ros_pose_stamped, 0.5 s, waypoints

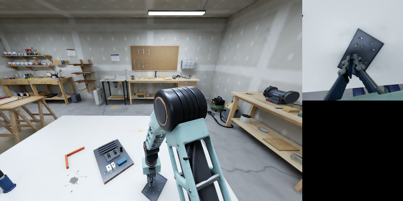R 390 134 38, 0 0 -100, 15 -99 0, 5. Base. Camera 13 135 719, 93 0 -37, 0 -100 0
pose: {position: {x: 0.3905, y: 0.1340, z: 0.0376}, orientation: {x: 0.997, y: 0.076, z: -0.002, w: 0.002}}
gripper: {position: 0.0054}
base: {forward: 0.0000, left: 0.0000, turn_left: 0.000}

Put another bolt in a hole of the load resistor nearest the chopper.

pose: {position: {x: 0.3904, y: 0.1281, z: 0.0376}, orientation: {x: 0.994, y: -0.108, z: -0.002, w: 0.001}}
gripper: {position: 0.0001}
base: {forward: -0.0009, left: -0.0001, turn_left: 0.000}
